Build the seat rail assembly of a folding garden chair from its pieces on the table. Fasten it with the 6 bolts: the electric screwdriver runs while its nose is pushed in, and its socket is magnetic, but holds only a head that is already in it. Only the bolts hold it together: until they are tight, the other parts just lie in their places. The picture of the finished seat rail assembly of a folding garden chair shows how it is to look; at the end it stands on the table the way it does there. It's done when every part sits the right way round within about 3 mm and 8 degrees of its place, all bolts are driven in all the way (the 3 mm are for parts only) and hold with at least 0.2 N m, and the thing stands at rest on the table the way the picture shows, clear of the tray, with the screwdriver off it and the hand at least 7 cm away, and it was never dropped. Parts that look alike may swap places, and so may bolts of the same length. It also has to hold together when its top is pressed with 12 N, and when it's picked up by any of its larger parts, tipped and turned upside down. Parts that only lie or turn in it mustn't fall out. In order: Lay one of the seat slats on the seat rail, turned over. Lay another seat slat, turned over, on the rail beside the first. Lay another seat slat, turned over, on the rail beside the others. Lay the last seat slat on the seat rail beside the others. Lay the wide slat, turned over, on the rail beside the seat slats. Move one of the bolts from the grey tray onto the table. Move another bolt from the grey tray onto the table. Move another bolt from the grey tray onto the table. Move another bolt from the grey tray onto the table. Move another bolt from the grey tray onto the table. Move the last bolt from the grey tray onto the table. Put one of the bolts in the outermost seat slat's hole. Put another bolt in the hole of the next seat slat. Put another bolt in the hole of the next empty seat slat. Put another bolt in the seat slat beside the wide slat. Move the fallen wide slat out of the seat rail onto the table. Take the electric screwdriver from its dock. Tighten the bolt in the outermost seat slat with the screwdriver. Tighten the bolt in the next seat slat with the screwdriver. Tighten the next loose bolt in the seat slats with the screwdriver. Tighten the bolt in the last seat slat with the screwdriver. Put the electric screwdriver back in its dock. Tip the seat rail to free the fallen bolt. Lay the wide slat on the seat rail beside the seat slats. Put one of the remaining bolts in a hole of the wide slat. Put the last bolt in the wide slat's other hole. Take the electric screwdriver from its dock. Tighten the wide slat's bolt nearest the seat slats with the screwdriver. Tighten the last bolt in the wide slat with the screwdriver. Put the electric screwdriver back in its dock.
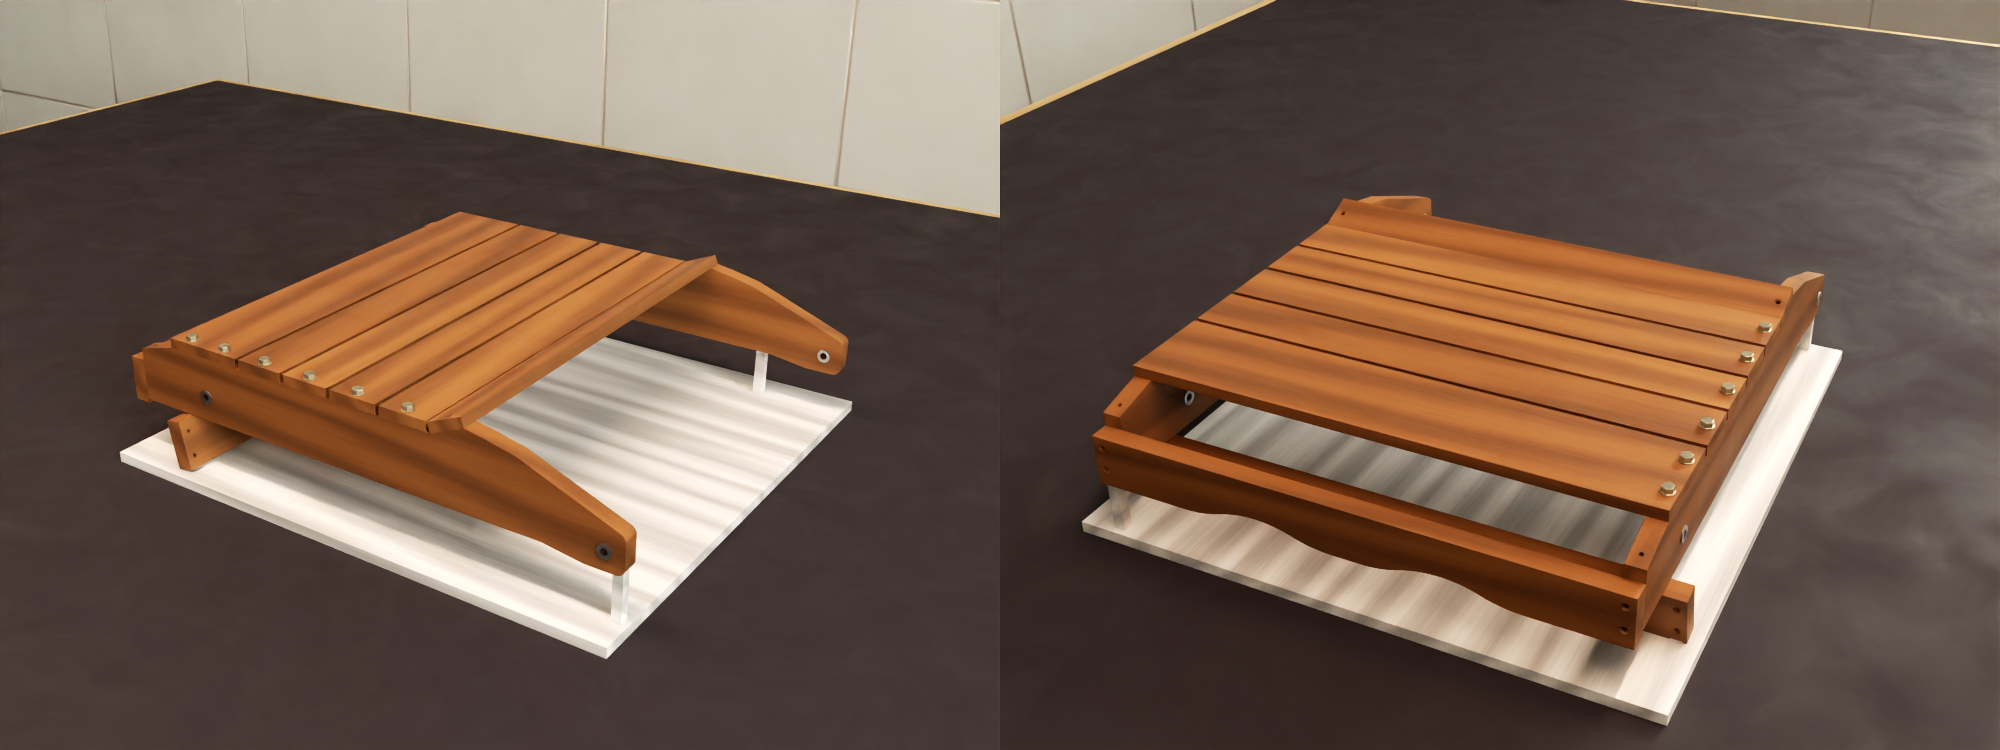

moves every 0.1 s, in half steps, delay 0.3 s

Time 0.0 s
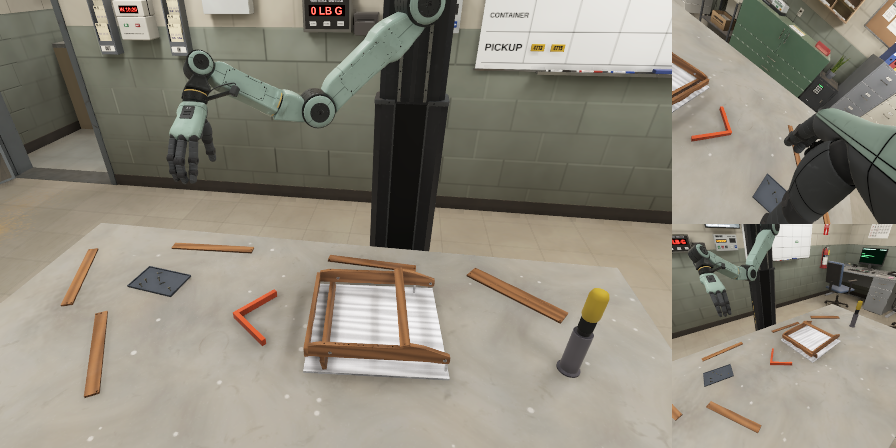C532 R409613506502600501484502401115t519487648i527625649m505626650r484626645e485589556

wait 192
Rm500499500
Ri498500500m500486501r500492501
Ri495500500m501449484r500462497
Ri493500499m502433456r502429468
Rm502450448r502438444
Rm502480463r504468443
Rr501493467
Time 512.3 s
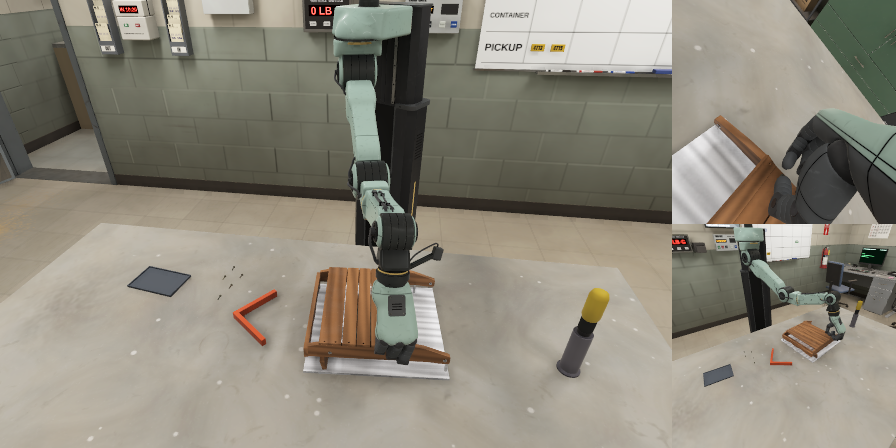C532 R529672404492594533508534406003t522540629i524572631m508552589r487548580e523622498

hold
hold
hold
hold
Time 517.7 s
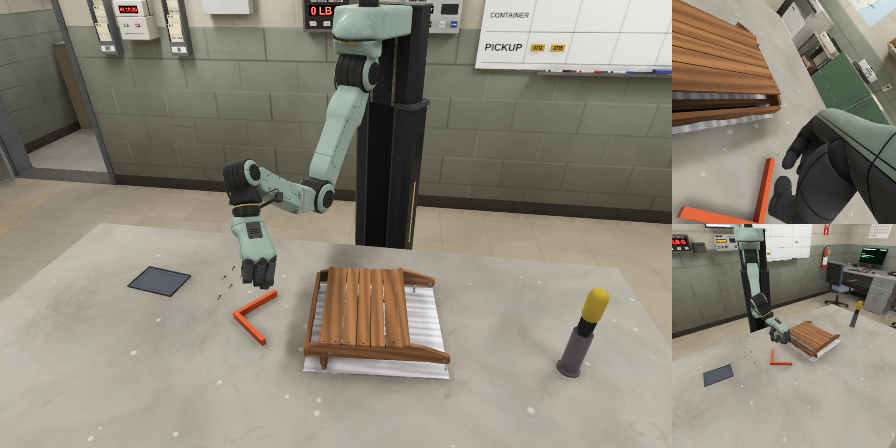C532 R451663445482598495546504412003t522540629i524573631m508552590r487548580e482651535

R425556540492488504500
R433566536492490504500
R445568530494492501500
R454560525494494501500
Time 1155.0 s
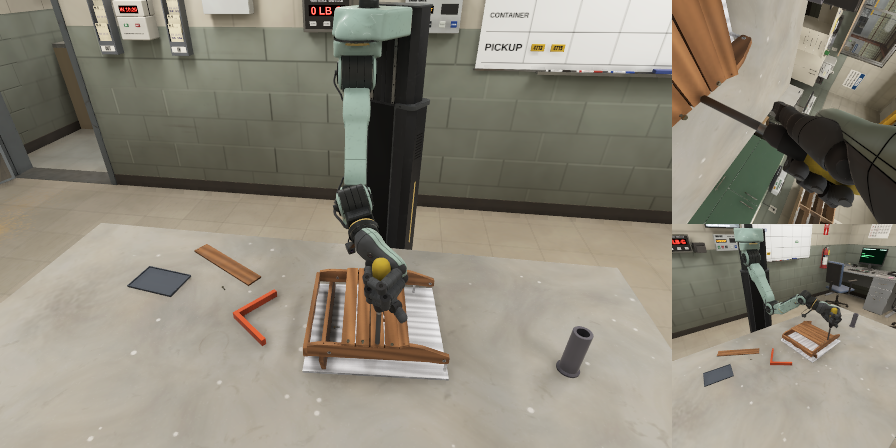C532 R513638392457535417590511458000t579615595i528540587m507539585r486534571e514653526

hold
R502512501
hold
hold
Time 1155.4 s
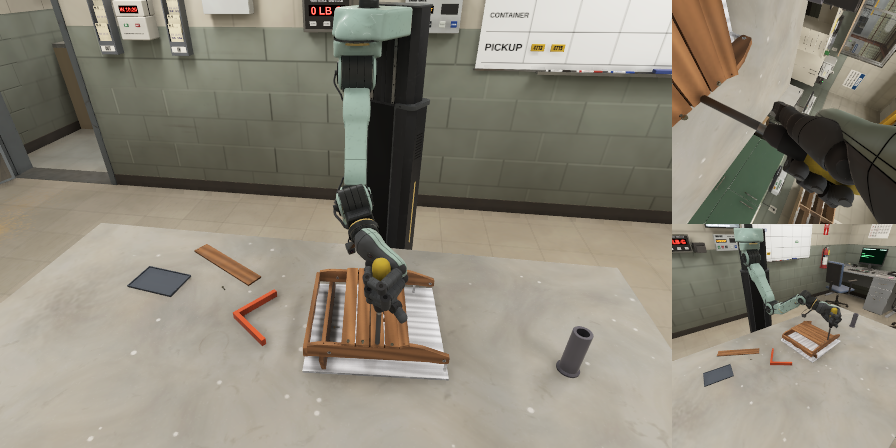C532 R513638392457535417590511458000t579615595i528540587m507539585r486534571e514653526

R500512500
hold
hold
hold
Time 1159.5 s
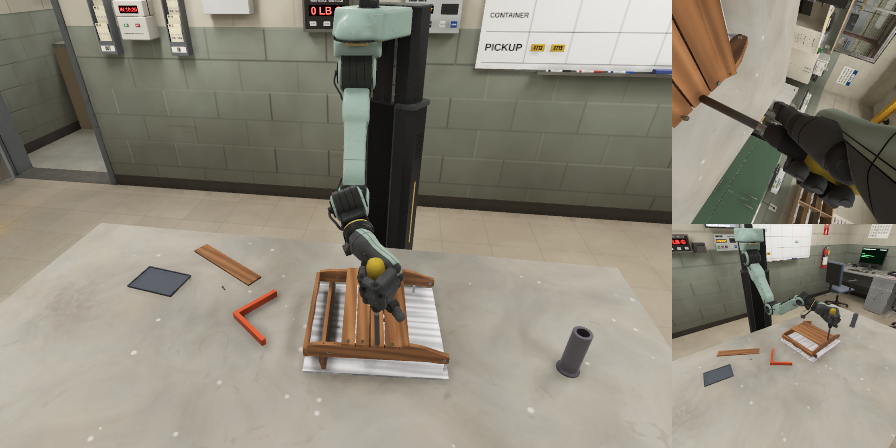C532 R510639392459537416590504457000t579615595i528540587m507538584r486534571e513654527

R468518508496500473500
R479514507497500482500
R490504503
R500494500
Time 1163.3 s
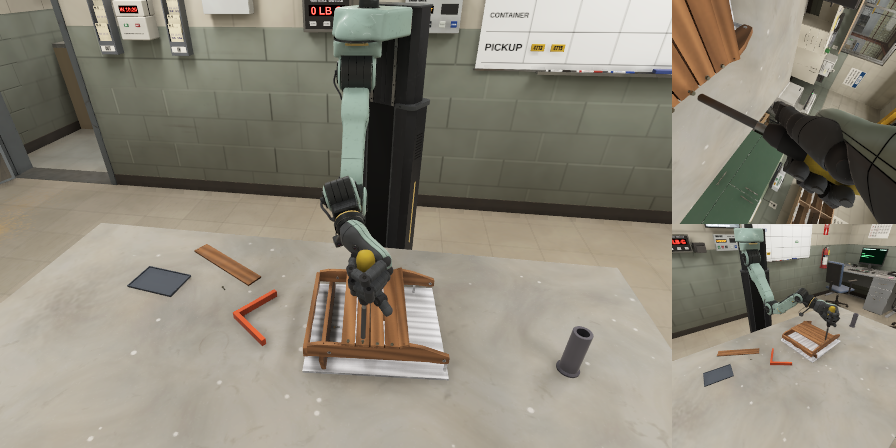C532 R505633392456535417590511457000t579615595i528540587m507538584r486534570e511652524

hold
hold
hold
hold
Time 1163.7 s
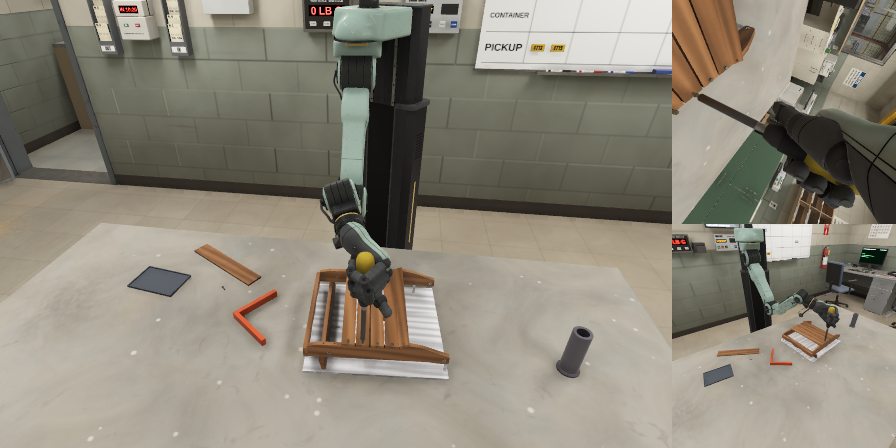C532 R505635392456535417590511457000t579615595i528540587m507538584r486534570e511652525

hold
R500500503
R499506502
R500508500
R500508500
R502512501
hold
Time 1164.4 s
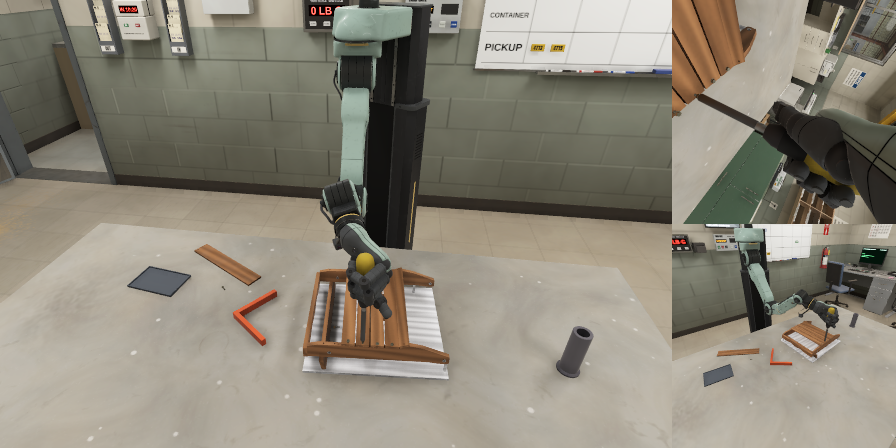C532 R505636392456535417590511457000t579615595i528540587m507538584r486534570e511653525

R500510500
hold
R500510500
hold
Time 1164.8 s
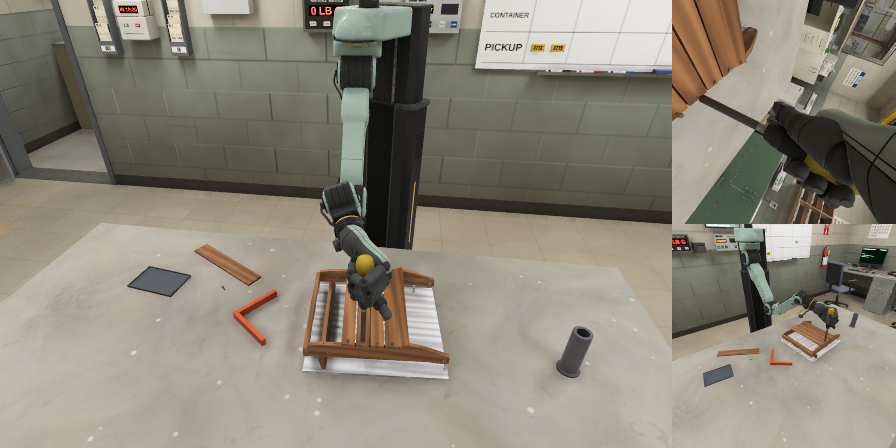C532 R505637392456535417590511457000t579615595i528540587m507538584r486533570e511653526

R497510500500498503500
R499510502
R499512502
hold
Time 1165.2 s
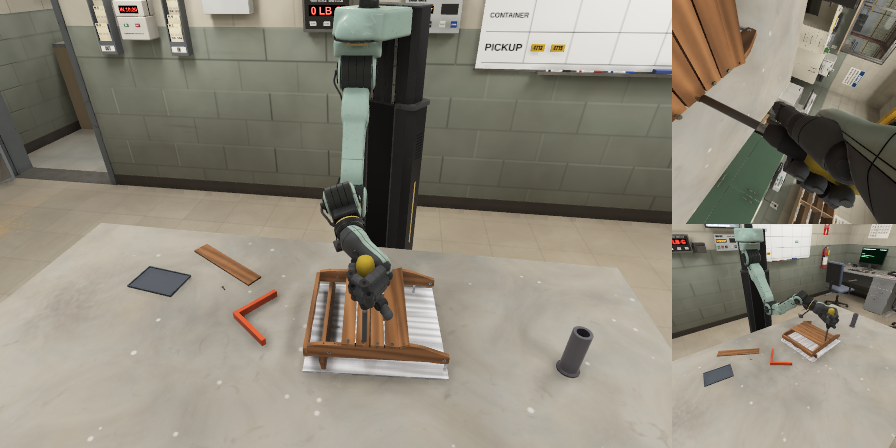C532 R505637392456535417590510457000t579615595i528540587m507538584r486533570e511653526

hold
hold
hold
hold
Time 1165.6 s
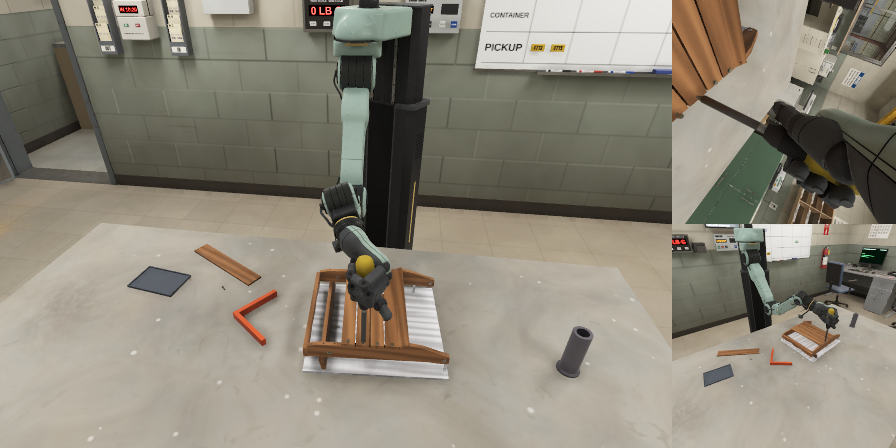C532 R505637392456535417590511457000t579615595i528540587m507538584r486533570e511653526

R500510500
hold
Rm500502493
R500510500
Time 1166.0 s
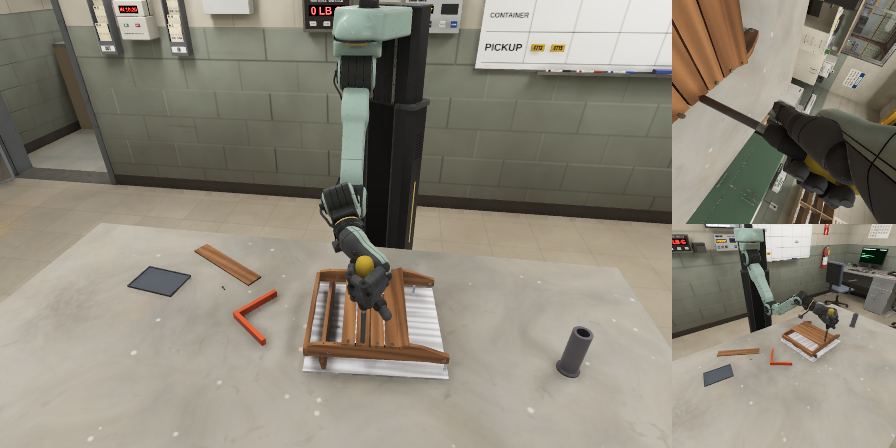C532 R505637392456535417590511458000t579615595i528540587m507538584r486533570e511653526

hold
hold
R502510501
hold
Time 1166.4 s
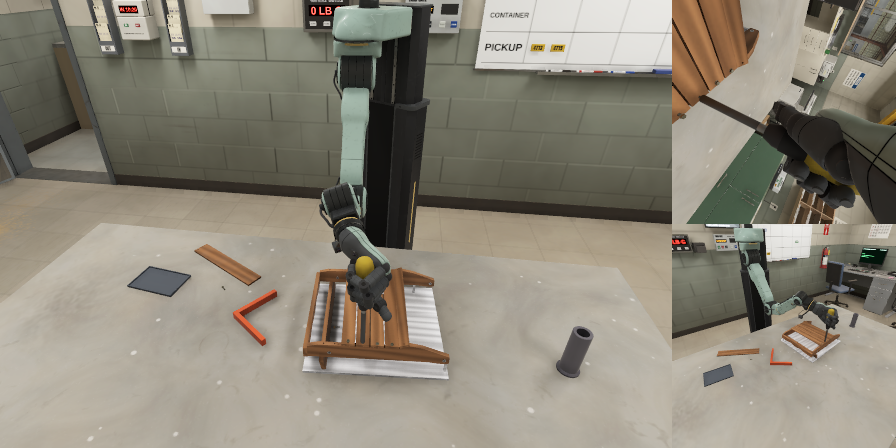C532 R505638392457535417590511458000t579615595i528540587m507538584r486533570e511653526

hold
R500512500
hold
hold
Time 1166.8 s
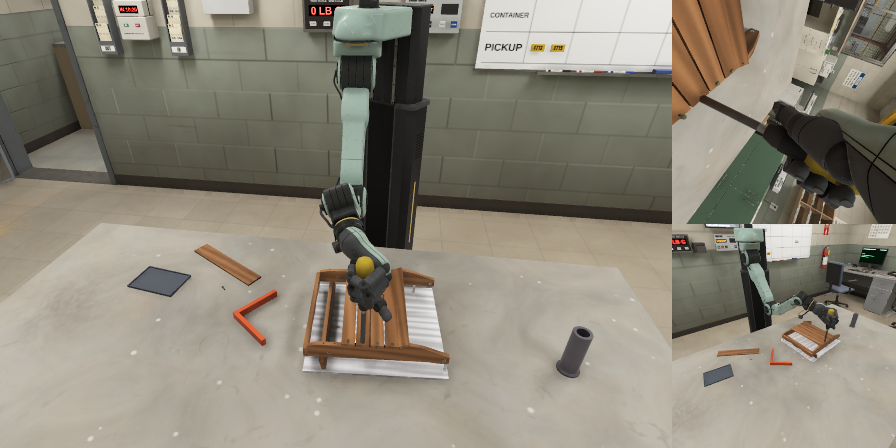C532 R505638392457535417590511458000t579615595i528540587m507538584r486533570e511653526

hold
hold
R502512501
hold
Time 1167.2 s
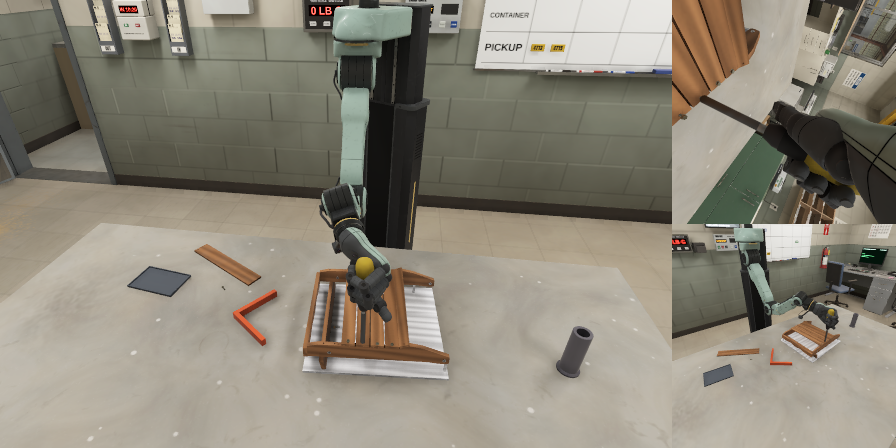C532 R505638392457535417590511458000t579615595i528540587m507538584r486533570e511653526

hold
hold
hold
hold
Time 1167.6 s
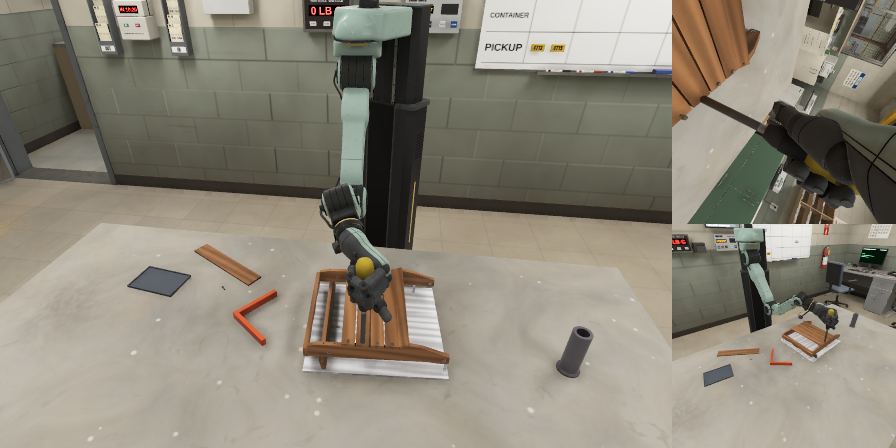C532 R505638392457535417590511458000t579615595i528540587m507538584r486533570e511653526

hold
R500512500
hold
hold
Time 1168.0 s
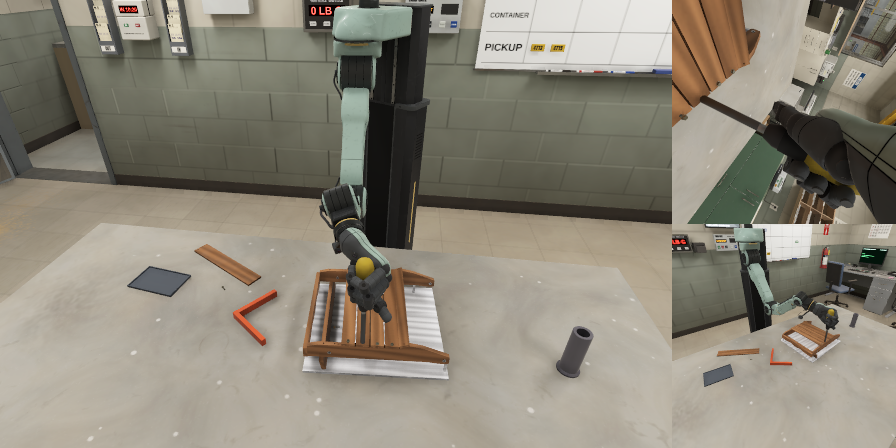C532 R505638392457535417590511458000t579615595i528540587m507538584r486533570e511653526

hold
hold
hold
hold
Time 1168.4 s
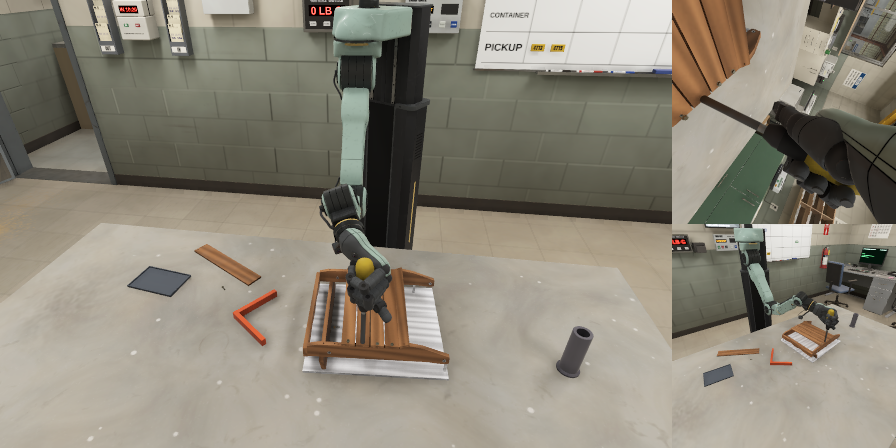C532 R505638392457535417590511458000t579615595i528540587m507538584r486533570e511653526

hold
hold
hold
R500508503
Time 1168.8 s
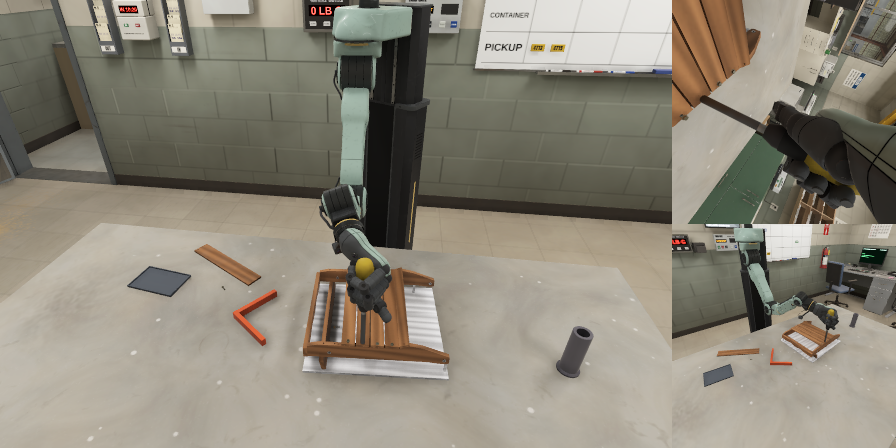C532 R505638392457535417590511458000t579615595i528540587m507538584r486533570e511653526

hold
R500510500
hold
hold
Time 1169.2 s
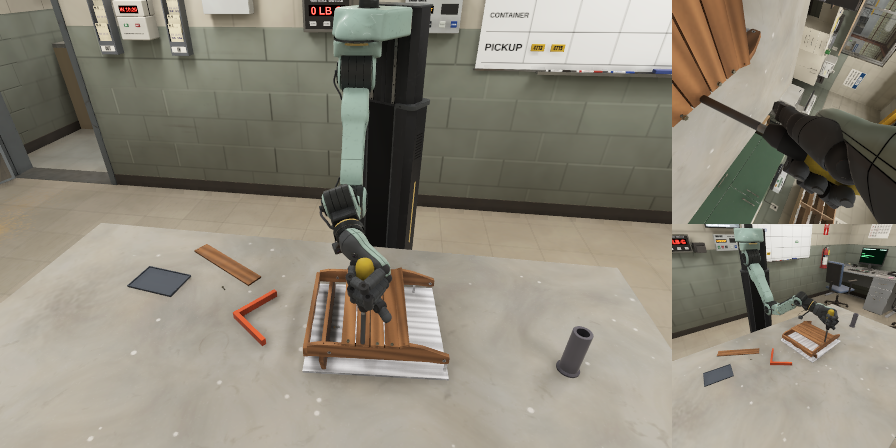C532 R505638392457535417590511458000t579615595i528540587m507538584r486533570e511653526

hold
R502510501
hold
hold
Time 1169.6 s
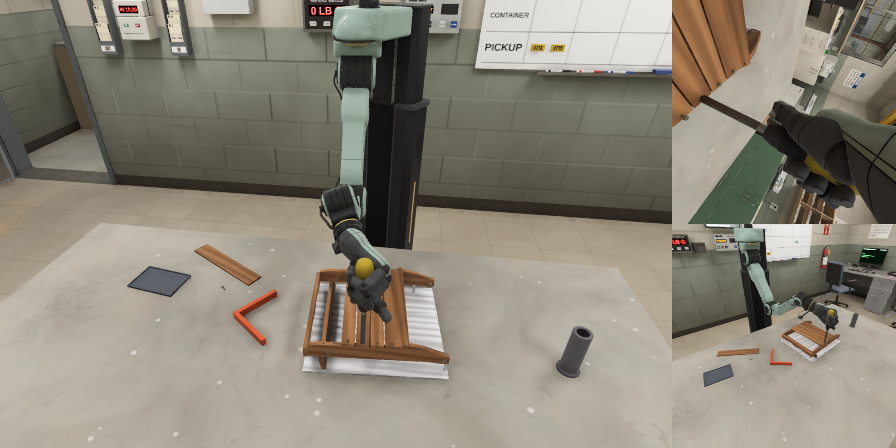C532 R505639392457535417590511458000t579615595i528540587m507538584r486533570e511653526

R500512500
hold
hold
hold
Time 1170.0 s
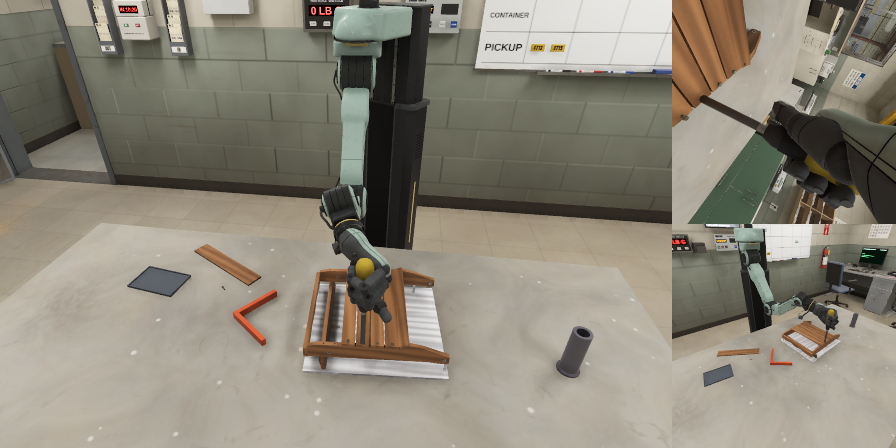C532 R505639392457535417590511458000t579615595i528540587m507538584r485534571e511653526

hold
hold
hold
hold
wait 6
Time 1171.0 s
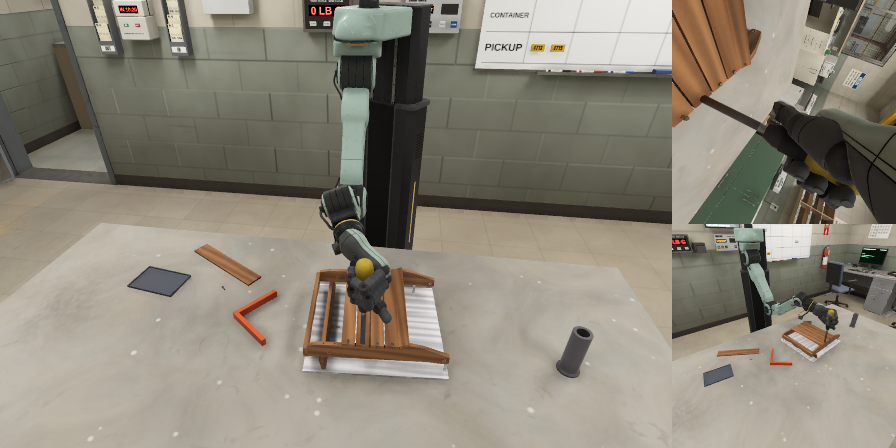C532 R505639392457535417590511458000t579615595i528540587m507538583r485533570e511653526

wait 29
R496510502500500497500
R486506504497500490500
R475504506497500482500
R464510507496500473500
R460516509493500467500
R457520509493500464500
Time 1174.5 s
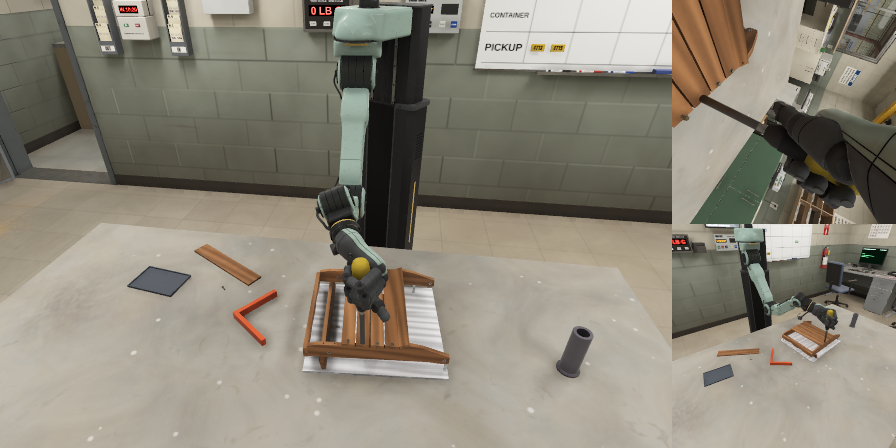C532 R503639392458536417590506457000t579615595i528540587m507538584r485533570e510653527

R463520508495500468500
R474514507497500478500
R486506504497500488500
R496496502
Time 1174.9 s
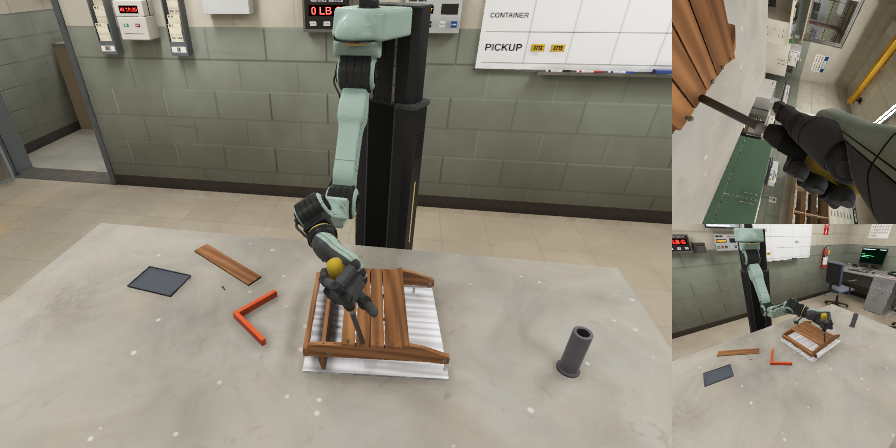C532 R496641394467541415589484457000t579615595i528540587m507538583r485533570e504655530

R502482501
R503468500502500504500
R507466498504500514500
R517472495506500531500
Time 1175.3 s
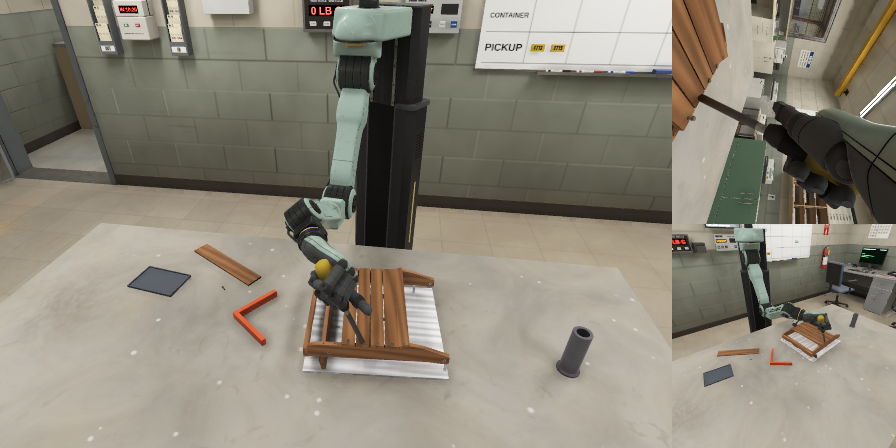C532 R492642394471543414587473458000t579615595i528540587m507538583r485533570e502656532

R523478493509500540500
R521484493509500540500
R515488494506500531500
R510492497505500519500
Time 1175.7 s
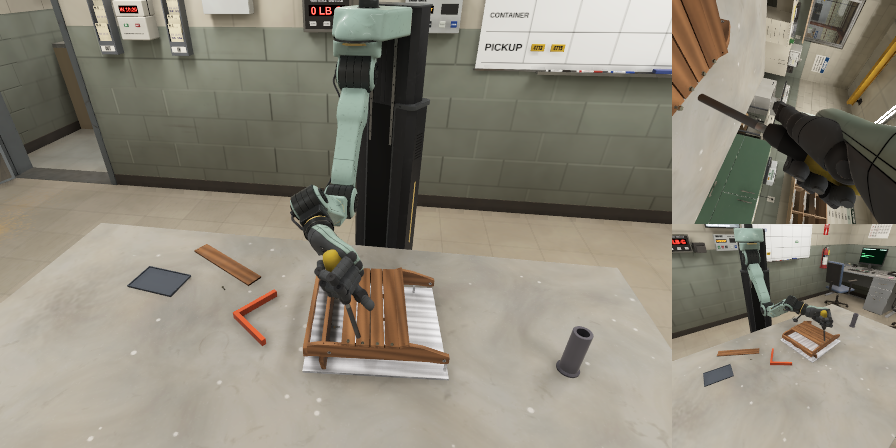C532 R494636394466541415589485458000t579615595i528540587m507538583r485533570e503654528

R506494499504500511500
R504496501
hold
hold
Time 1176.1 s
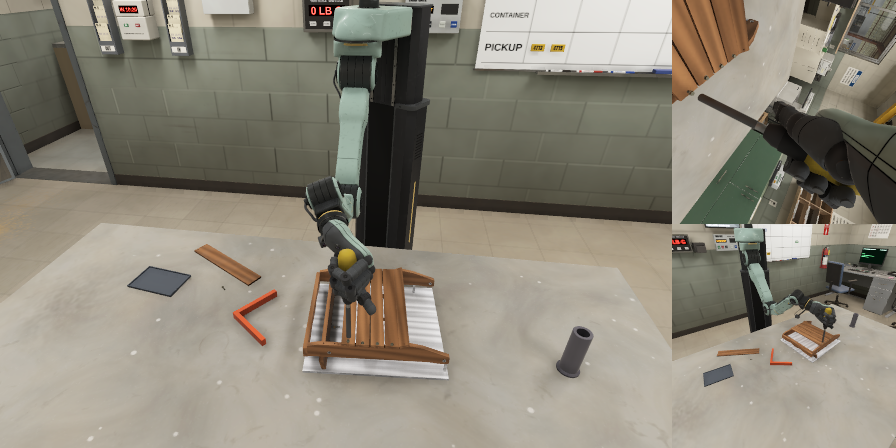C532 R497633392457535417590510458000t579615595i528540587m507538583r485533570e506652525

hold
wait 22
R500502500
R499506502
R500508503
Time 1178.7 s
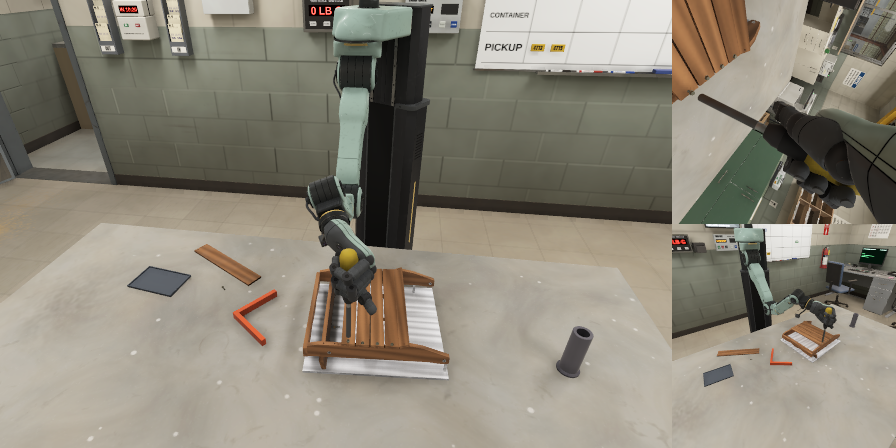C532 R497633392456535417590511458000t579615595i528540587m507538583r485533570e507651524

R500506503
R500504503
hold
hold
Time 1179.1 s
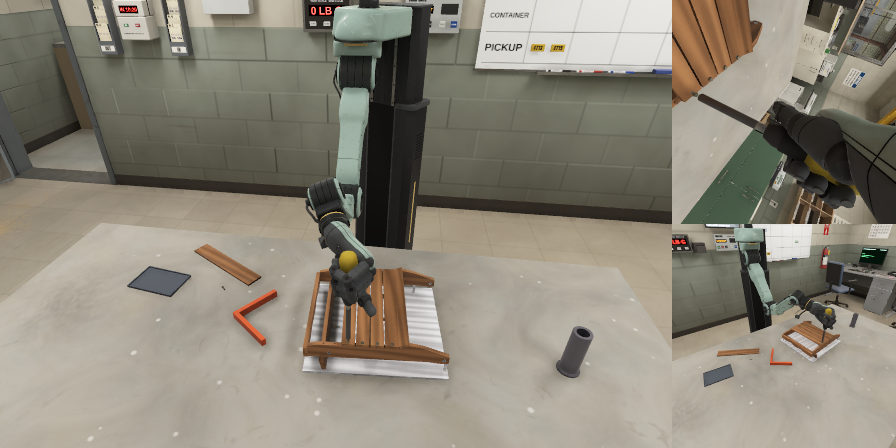C532 R497634393456534417590511458000t579615595i528540587m507538583r485533570e507652525

hold
R500498500
R500500500
R500504500
R499508502
R500508503
R502508501
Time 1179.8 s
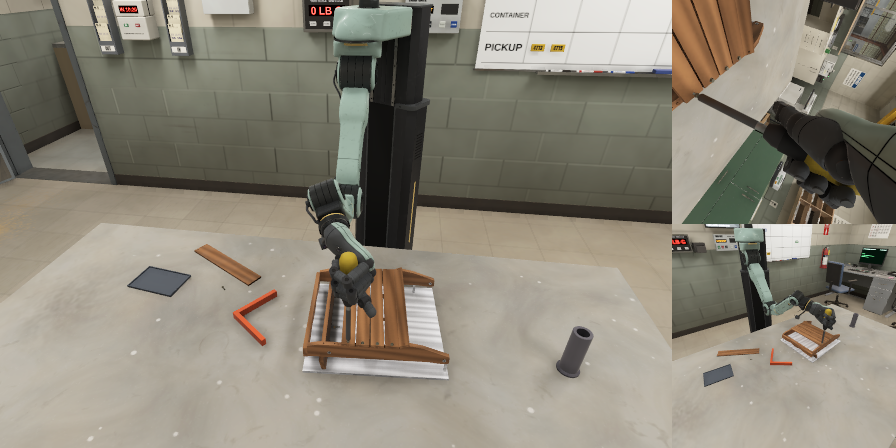C532 R497635393456534417590511458000t579615595i528540587m507538583r485533570e507652525

R500510500
R500510500
hold
R500508500i500500495
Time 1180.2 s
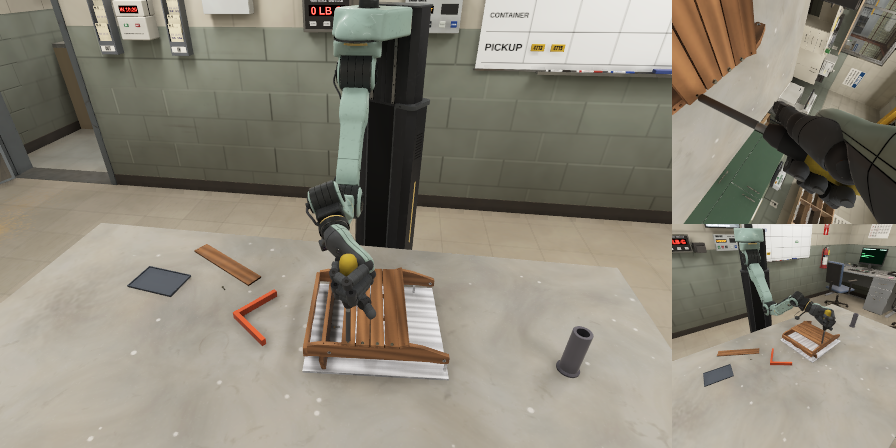C532 R497636393456534417590511458000t579615595i528540587m507538583r485533570e507653526

hold
R500508500m500502493
hold
R502508501
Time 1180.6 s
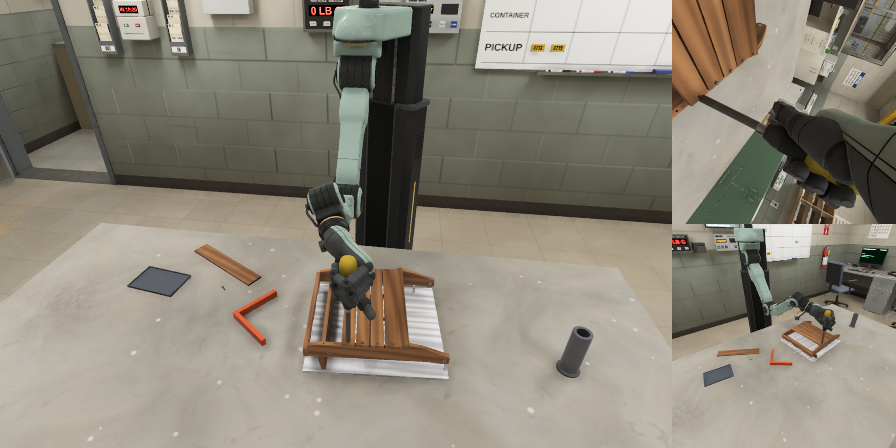C532 R497637393457535417590511458000t579615595i528540587m507538583r485533570e507653526

hold
R500510500
hold
hold
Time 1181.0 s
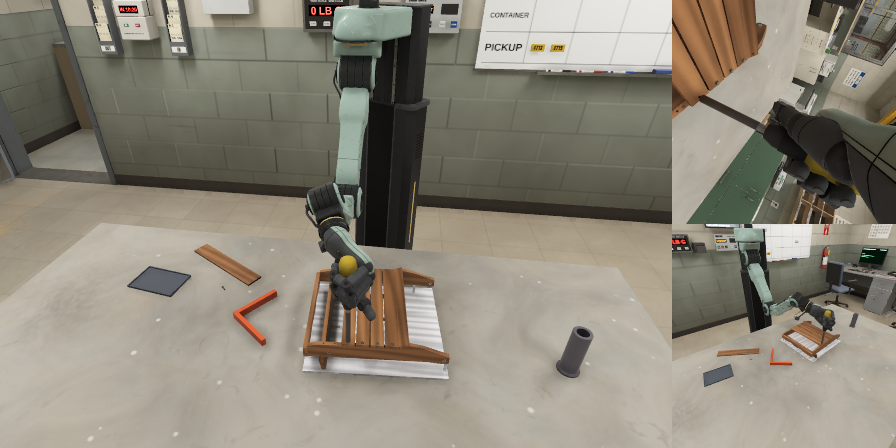C532 R497638393457535417590511458000t579615595i528540586m507537583r485533570e507653526

hold
hold
R502508501
hold
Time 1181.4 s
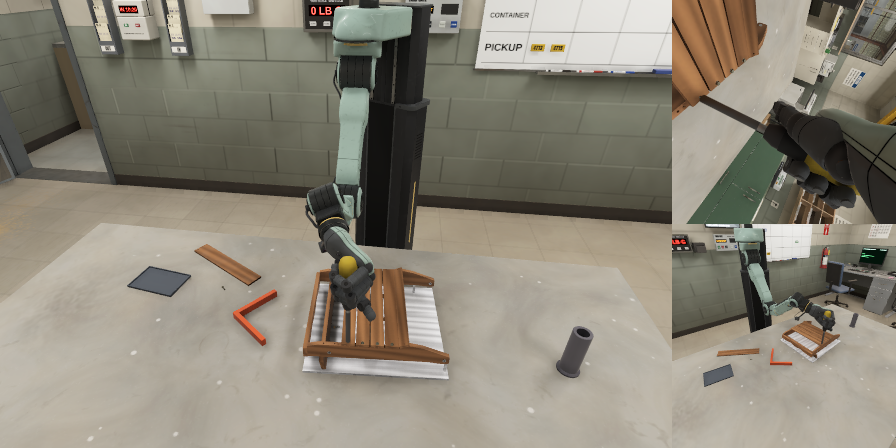C532 R497638393457535417590511458000t579615595i528540586m507537583r485533570e507653526

Rr500504494
R502510501
hold
hold
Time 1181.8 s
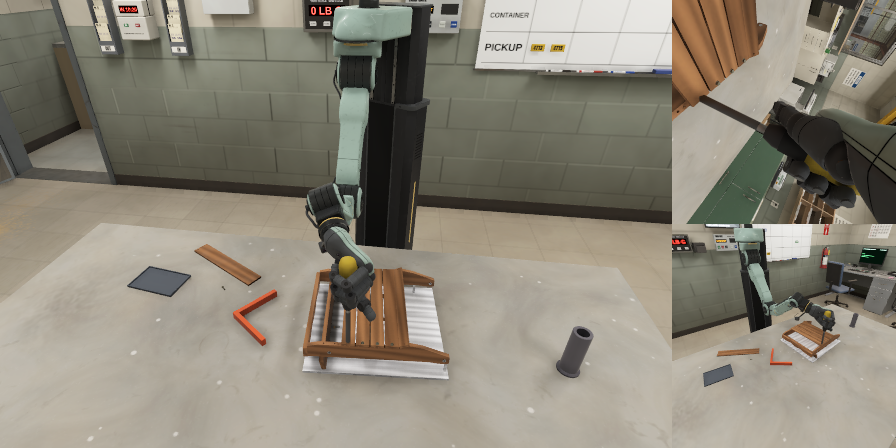C532 R497638393457535417590511458000t579615595i528540586m507537583r485533570e507653526

hold
hold
hold
hold
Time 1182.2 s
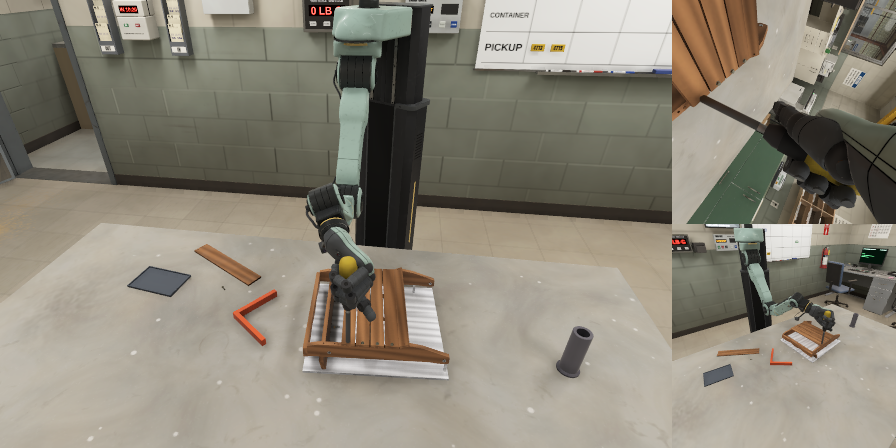C532 R497638393457535417590511458000t579615595i528540586m507537583r486533569e507653526

hold
hold
hold
R500510500
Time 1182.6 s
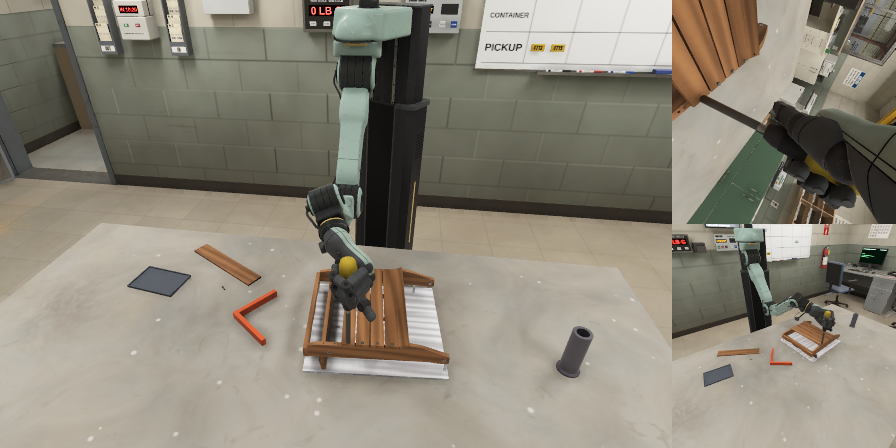C532 R497638393457535417590511458000t579615595i528540586m507537583r486533569e507653526

hold
R502508501
hold
hold
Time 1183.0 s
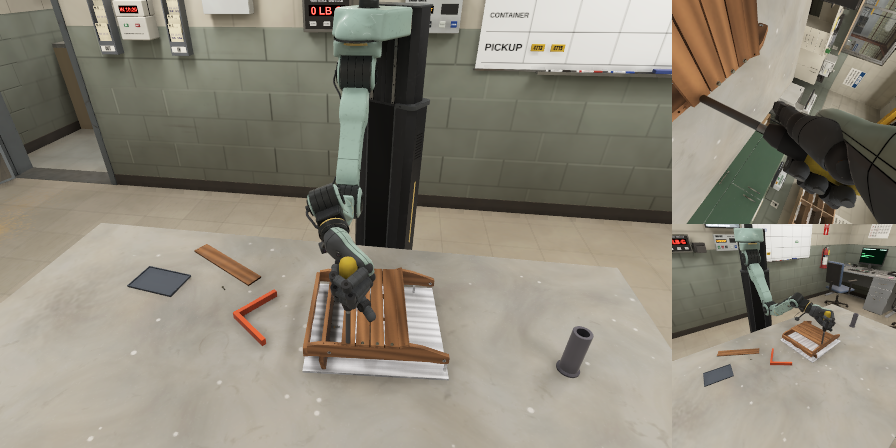C532 R497638393457535417590511458000t579615595i528540586m507537583r486533569e507653526

R502510501
hold
hold
hold
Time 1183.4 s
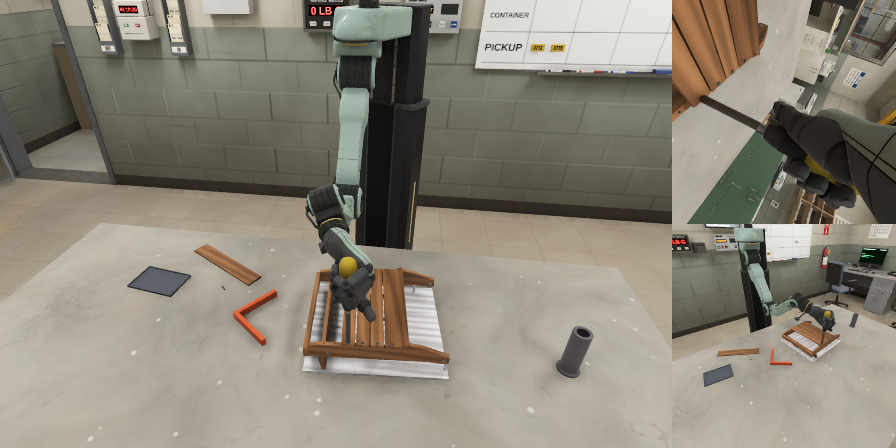C532 R497638393457535417590511458000t579615595i528540586m507537583r486533569e507653526

hold
R500510500
hold
hold
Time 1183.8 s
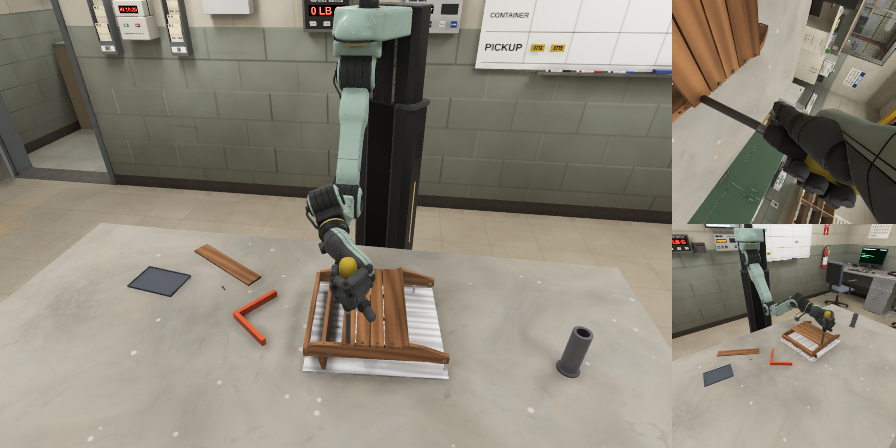C532 R497638393457535417590511458000t579615595i528540586m507537583r486533569e507653526

hold
hold
R502510501
hold
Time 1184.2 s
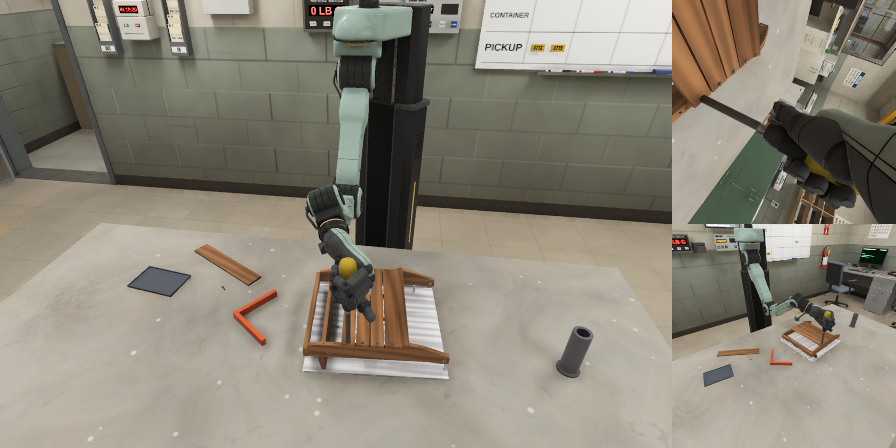C532 R497639393457535417590511458000t579615595i528540586m507537583r486533569e507653526

hold
R502510501
hold
R502512501
